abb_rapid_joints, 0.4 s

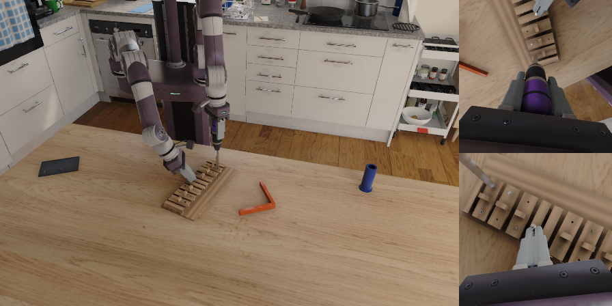R joints -36 68 17 53 46 42 72, 439 225 37, -16 48 -86, 94 33 1, 2. L joints 22 8 30 114 0 29 113, 346 304 186, 0 0 -100, -70 -71 0, 36. Torso joints 707. Base. Camera 1397 602 876, -79 -19 -58, -23 97 0
T_ROB_R: MoveAbsJ [-36.4,68.1,16.9,53.1,46.4,41.9,71.7], vmax, fine, tool0;
T_ROB_R: g_MoveTo 1.6;
T_ROB_L: MoveAbsJ [21.8,8.0,29.8,113.6,0.4,28.5,113.2], vmax, fine, tool0;
T_ROB_L: g_MoveTo 35.5;
Set_torso [706.8];
Set_base [0.0,0.0,0.0];

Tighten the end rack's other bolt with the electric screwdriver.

T_ROB_R: MoveAbsJ [-36.4,68.8,16.8,52.7,46.1,41.7,71.9], vmax, fine, tool0;
T_ROB_R: g_MoveTo 0.0;
T_ROB_L: MoveAbsJ [21.7,8.3,29.9,113.4,0.5,28.4,113.3], vmax, fine, tool0;
T_ROB_L: g_MoveTo 25.6;
Set_base [0.0,-0.1,0.0];
